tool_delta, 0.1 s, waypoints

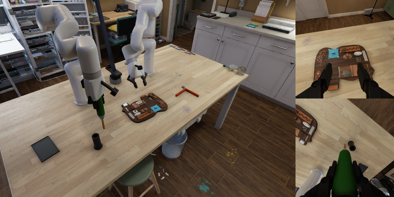R -220 526 611, 1 100 0, -28 0 -96, 37. L -36 653 957, 37 65 -67, -88 0 -48, 60. Camera 826, 2 63 78, 100 -2 0

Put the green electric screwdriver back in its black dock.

R476535493500500499464 L500500501501501500500
